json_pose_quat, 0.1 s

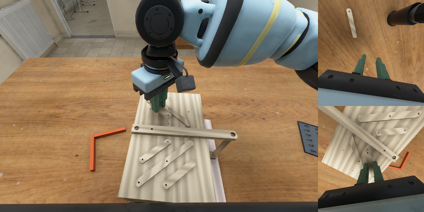R 434 -1 210, -5 2 -100, -69 73 5, 14. L 370 652 110, 5 -12 -99, 80 -59 11, 30. Base. Camera 206 -1 493, 62 0 -78, -1 -100 0
{"right": {"position": [0.434, -0.001, 0.210], "rotation": [0.021, 0.370, -0.929, -0.017], "gripper": 0.014}, "left": {"position": [0.370, 0.652, 0.110], "rotation": [0.065, 0.890, 0.451, -0.007], "gripper": 0.030}, "base": [0.000, 0.000, 0.000]}

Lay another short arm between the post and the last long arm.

{"right": {"position": [0.433, -0.002, 0.192], "rotation": [0.004, 0.378, -0.926, 0.000], "gripper": 0.000}, "left": {"position": [0.363, 0.693, 0.088], "rotation": [0.036, 0.858, 0.513, -0.002]}}
